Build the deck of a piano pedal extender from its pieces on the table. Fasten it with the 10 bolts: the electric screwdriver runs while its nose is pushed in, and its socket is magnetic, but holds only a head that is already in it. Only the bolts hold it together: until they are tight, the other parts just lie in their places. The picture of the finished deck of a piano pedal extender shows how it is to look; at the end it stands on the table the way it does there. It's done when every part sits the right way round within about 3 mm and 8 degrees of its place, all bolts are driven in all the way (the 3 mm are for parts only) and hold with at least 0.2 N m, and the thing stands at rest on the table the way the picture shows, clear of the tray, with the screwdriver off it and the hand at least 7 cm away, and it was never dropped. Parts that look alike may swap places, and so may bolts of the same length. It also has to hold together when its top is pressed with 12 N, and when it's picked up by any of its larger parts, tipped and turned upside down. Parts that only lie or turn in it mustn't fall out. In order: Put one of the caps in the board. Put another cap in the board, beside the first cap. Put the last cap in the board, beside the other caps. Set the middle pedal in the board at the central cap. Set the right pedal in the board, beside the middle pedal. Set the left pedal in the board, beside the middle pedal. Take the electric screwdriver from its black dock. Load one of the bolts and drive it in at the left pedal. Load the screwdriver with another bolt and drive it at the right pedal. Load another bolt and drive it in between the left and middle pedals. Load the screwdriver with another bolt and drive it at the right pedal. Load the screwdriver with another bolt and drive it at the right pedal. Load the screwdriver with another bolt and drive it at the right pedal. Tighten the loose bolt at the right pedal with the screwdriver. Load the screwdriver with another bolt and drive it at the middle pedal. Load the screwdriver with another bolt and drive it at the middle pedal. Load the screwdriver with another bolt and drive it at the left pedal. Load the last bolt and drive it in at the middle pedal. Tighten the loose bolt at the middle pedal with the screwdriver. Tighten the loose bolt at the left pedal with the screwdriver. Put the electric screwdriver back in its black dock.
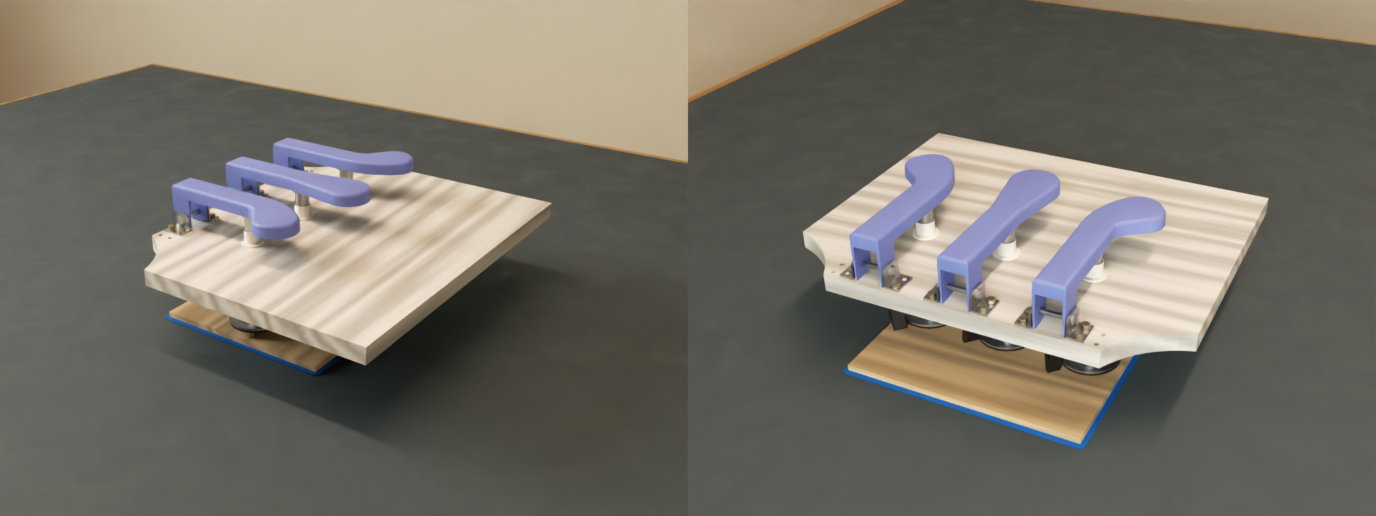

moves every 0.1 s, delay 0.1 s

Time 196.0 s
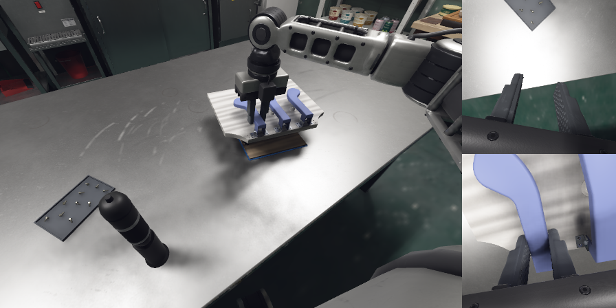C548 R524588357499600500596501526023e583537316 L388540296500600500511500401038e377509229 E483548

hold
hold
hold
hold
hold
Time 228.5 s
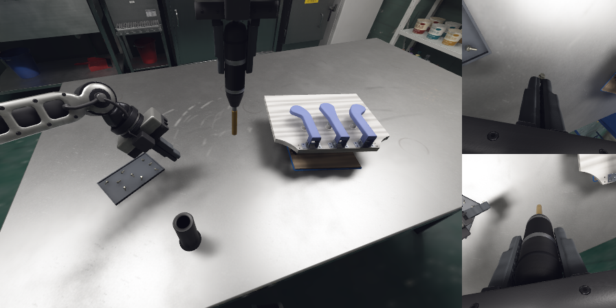C548 R502543337501600500600499504037e565499304 L467602338557582506578444527001e392544278 E496548

L523490498523525488500
L524490497524524488500
L524491497525523488500
L524491497527522489500
L524490498528520489500
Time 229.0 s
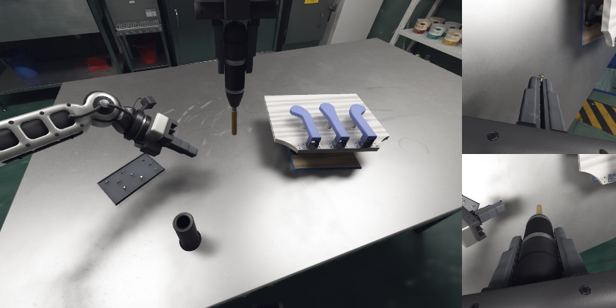C548 R502543337501600500600499504037e565499304 L479597337576564508562430466001e394553276 E496548

L524490497529518488500e506518498
L523490498530517488500
L522490498531516489500
L522490498531514489500
L522491497531512489500
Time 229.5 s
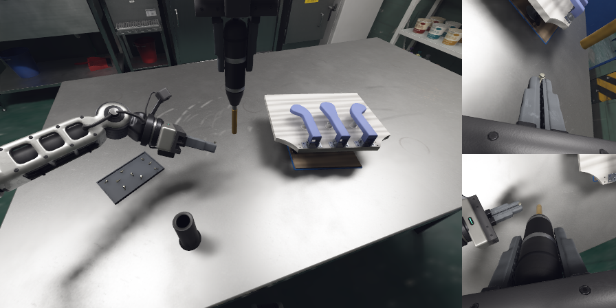C548 R502543337501600500600499504037e565499303 L492591336590543509530454417001e398562275 E496548

L521491497530511489500
L517493497526509491500
L512495498519506493500
L507496499512503496500
hold
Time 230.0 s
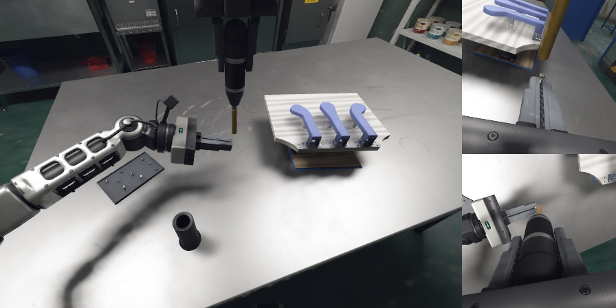C548 R502543337501600500600499504037e565499303 L501587335597522508509496400001e405574272 E496548

hold
hold
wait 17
R500499499
R499502496
R498505494
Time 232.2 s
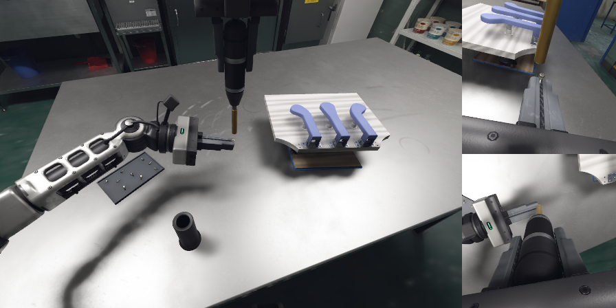C548 R502543337501600500600499504037e565499303 L502587335598521508508500400001e406574272 E496548

R498506495
R500505499
R501503500
R500502501
R500504500
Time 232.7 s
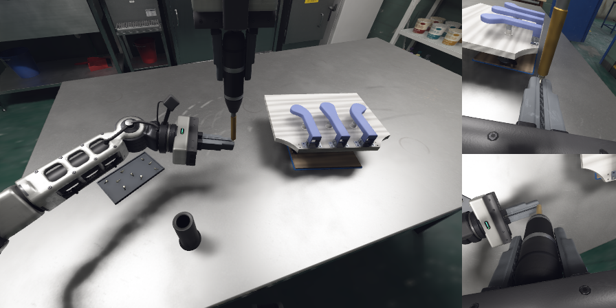C548 R502546335501600500600499504037e566500304 L502587335598521508508500400001e406574272 E496548

R500507500
R500509500 L501498500
R500508501 L501496500
R500506500
R500505500
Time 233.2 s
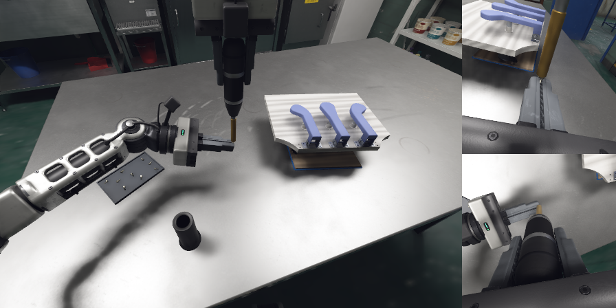C548 R502548335501600499600499504037e566502304 L502588335597522508508500400001e406574272 E496548

hold
hold
R500499500
R500495500
R500496500
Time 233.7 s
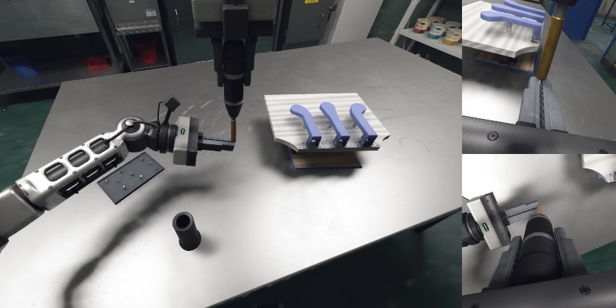C548 R502548335501600499600499504037e566502304 L502587335597522508508500400002e406574272 E496548

hold
hold
hold
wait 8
L500500500500500499515
hold
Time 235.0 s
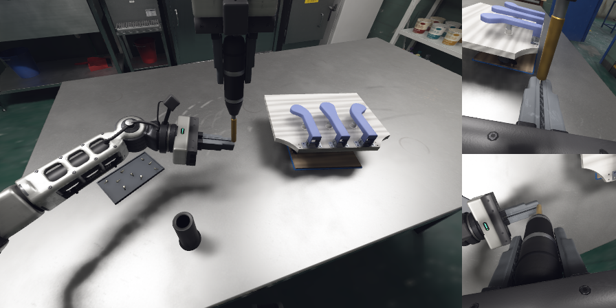C548 R502547335501600499600499504037e566501304 L502587335597521508508500400001e406574272 E496548

hold
hold
hold
hold
R500496499 L498500500
R500489499 L491500499
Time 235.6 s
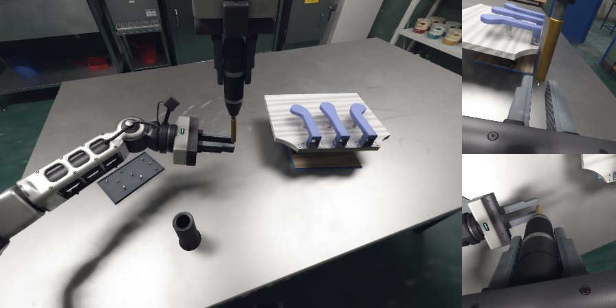C548 R502548335501600500600499504037e566501304 L502587335598520508508500400016e406575272 E496548

R502482499 L484498501499499499493
R509481501 L483492508495495496500
R520485503 L485485516490490492500
R534492505e526497493 L488477526485484487500
R544497505 L488473533482480484500
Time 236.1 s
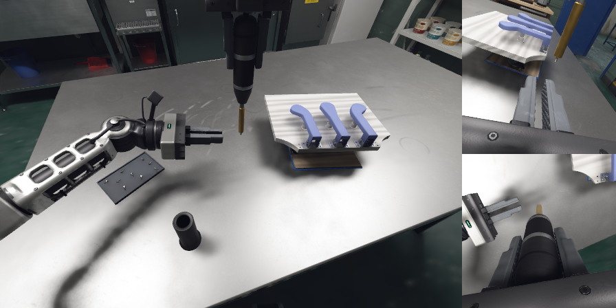C548 R508540336500600500600500504037e569499303 L495582339598513516518489402009e403574269 E496548

R552498505 L485474536479479482500
R556497505 L481478537478479481500
R557497505e539505483 L477482536478478481500
R556498505 L475485534478478482500
R554498505 L472489533477479482500
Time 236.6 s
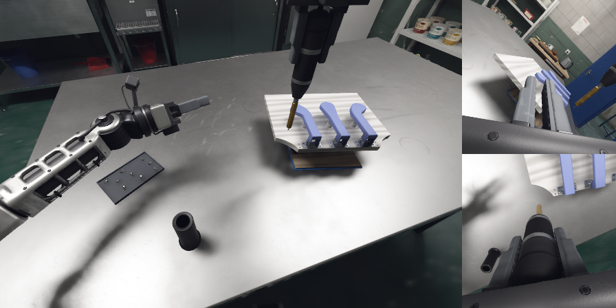C548 R536540339500600499600500504037e589501296 L485570358585495552541444428009e402575268 E496548

R550500505 L470493532477480481500
R540505504e521506487 L469500528477480481500
R528510503 L468504525476480482500
R514515502 L467508522476480482500
R504517501 L466512519476480482500
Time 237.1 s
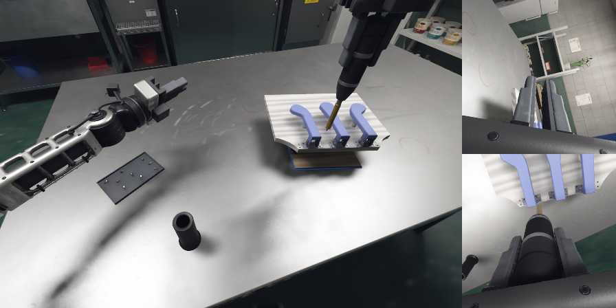C548 R557543341500600499600500504037e603506289 L468569374559499581533409475009e397569269 E496548

R500510501 L466517513476480483500
L466520509475480483500
L467522504475480483500
L468524500475479484500
R499499500 L469527495475479485500
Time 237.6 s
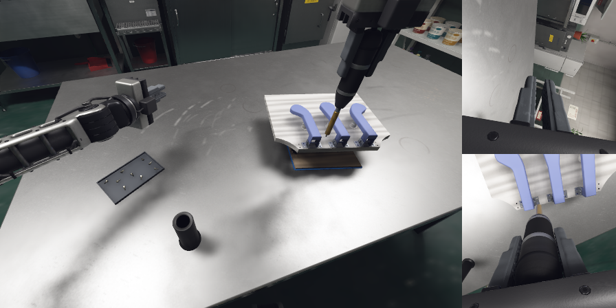C548 R558547341500600499600500504037e604508289 L450579379530525592501403526009e391556271 E496548

L472529491474480485500
L475530485474480485500
L478529480474479486500
L480529474473479487500
L481529469473480488500
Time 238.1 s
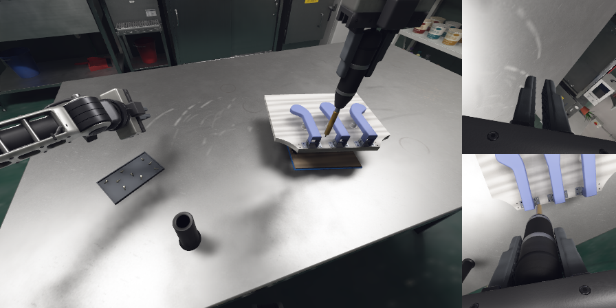C548 R558547342500600499600500504037e604508289 L437595371508561579460430559009e389551272 E496548

L483527462472480489500
L486524457472479491500
L489519452471480492500
L491516449470481493500
L492512450471482494500
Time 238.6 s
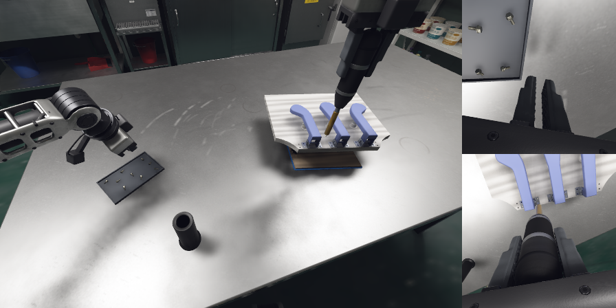C548 R557547342500600499600500504037e604508289 L429607349499592539427473563009e387549270 E496548

L494508454473483496500
L496505464479487497500
L498503476486492498500
L498502488493496499500
hold
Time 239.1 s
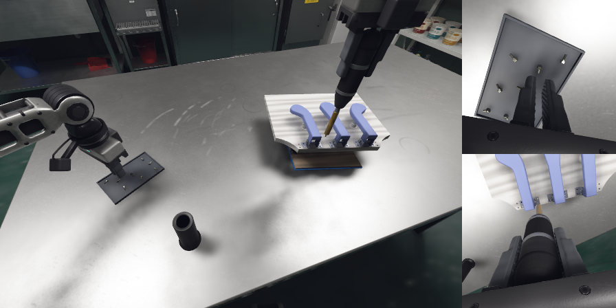C548 R557547342500600499600500504037e604508289 L427611330500600502413499549009e387549269 E496548

hold
hold
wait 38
R500503499 L500503499500498500500
R499509499 L501507499500496500500
R499514499 L501509499500496500500
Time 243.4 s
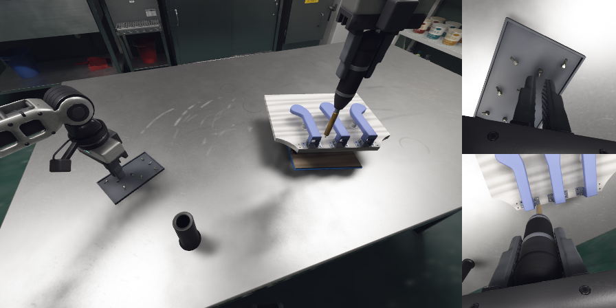C548 R558549341500600499600500504037e604508289 L427612330501600501412500547009e387549269 E496548

R499515500 L501507500
R500512500 L500505500500499500500
R500507500 L500504500
R499503499
hold
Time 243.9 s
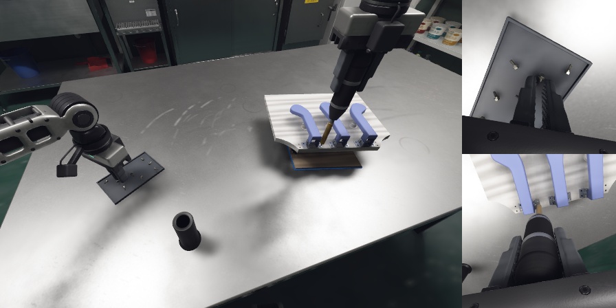C548 R557555341500600499600500504037e605511289 L427615330501600501410500544009e387551269 E496548

R499499500
R500499500
R500501500
R500502500
R500503500
hold
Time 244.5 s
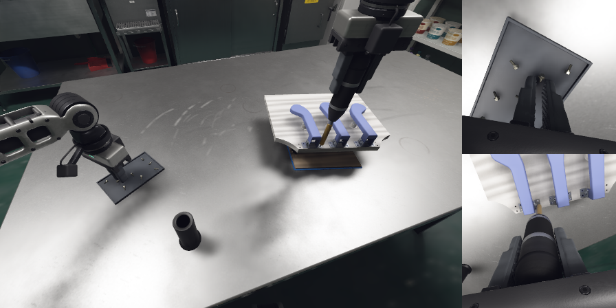C548 R557556341500600499600500504037e605512289 L427615330501600501410500544009e387551269 E496548

R500502500
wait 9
L500501500
hold
hold
R499500500
L500501500500500500491
R498500500
hold
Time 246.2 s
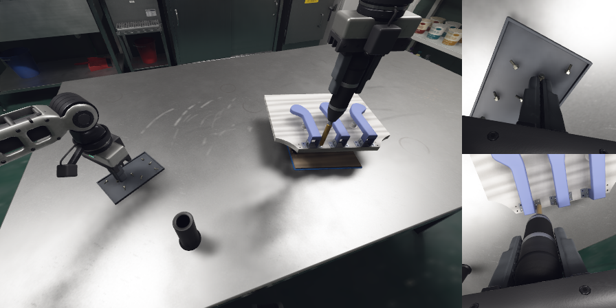C548 R557556341501600499600499504037e605512289 L427615330501600501410500544001e387551269 E496548

hold
R500499500
hold
R501500500
hold
hold
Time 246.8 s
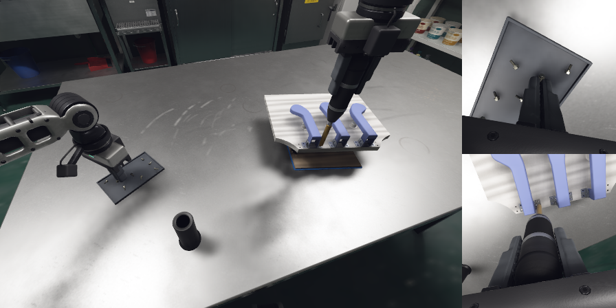C548 R557556341500600499600500504037e605512289 L427615330500600501410500544001e387551269 E496548

hold
hold
hold
hold
hold
R499500500
R499501500
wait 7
R500501500
R500503500
R500504500
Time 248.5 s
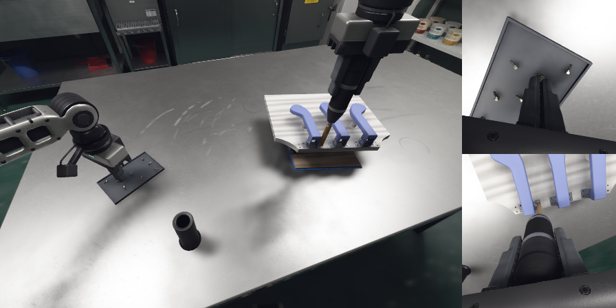C548 R557557341501600499600499504037e605512289 L427615330501600501410500544001e387551269 E496548

hold
R499503501
R499503500
hold
R500502499
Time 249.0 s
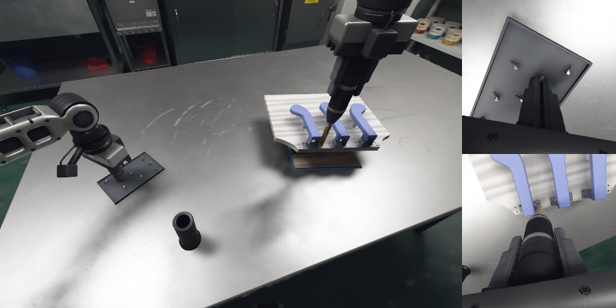C548 R557557341501600499600499504037e605512290 L427615330501600501410500544001e387551269 E496548

hold
R501502500
hold
R499503501
hold
